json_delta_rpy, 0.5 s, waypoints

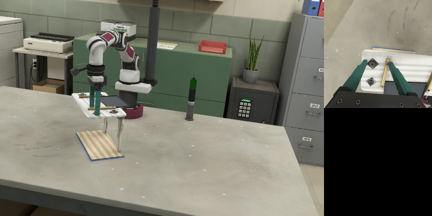R 543 13 205, -1 0 -100, -80 -59 1, 65. Camera 1778 473 669, -94 -15 -32, -19 98 9

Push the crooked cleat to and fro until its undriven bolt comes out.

{"arm": {"position": {"x": 1.1, "y": 0.6, "z": 0.1}, "rotation": {"roll": -0.1, "pitch": -0.3, "yaw": 0.9}, "grip": 0.95}}
